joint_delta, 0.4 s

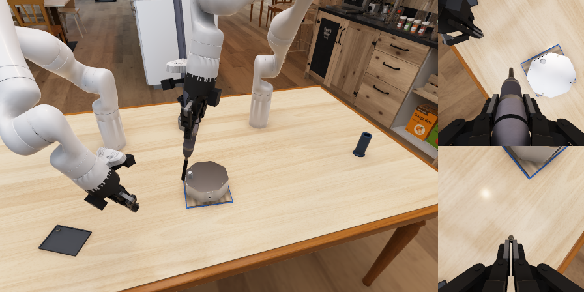R joints -30 46 -41 93 6 54 128, 523 -257 879, -9 39 -92, 73 66 20, 2. L joints 14 37 -52 71 28 71 62, 471 -71 1061, 10 -22 -97, -81 55 -21, 32. Camera 1028 -170 1438, -76 24 -61, 28 96 2

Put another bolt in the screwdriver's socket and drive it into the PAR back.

R566571496392387611355498 L482513487479508489565490
